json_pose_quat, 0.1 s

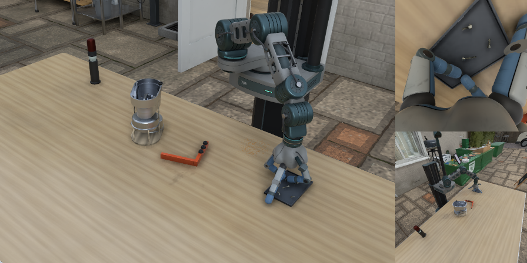R 472 339 -8, 0 1 -100, 5 -100 -1, 6, tips 0 -12 127, 126 0 136, 0 12 128, -126 0 136. Base. Camera 1530 742 888, -68 -49 -54, -60 80 3
{"arm": {"position": [0.472, 0.339, -0.008], "rotation": [0.003, -1.000, -0.024, 0.000], "gripper": 0.006, "thumb": [0.000, -0.012, 0.127], "index": [0.126, 0.000, 0.136], "middle": [0.000, 0.012, 0.128], "ring": [-0.126, 0.000, 0.136]}, "base": [0.000, 0.000, 0.000]}

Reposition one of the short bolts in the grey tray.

{"arm": {"position": [0.471, 0.337, -0.014], "rotation": [0.001, -1.000, -0.022, 0.000], "gripper": 0.000, "thumb": [0.000, -0.007, 0.127], "index": [0.122, 0.000, 0.140], "middle": [0.000, 0.007, 0.128], "ring": [-0.121, 0.000, 0.141]}}
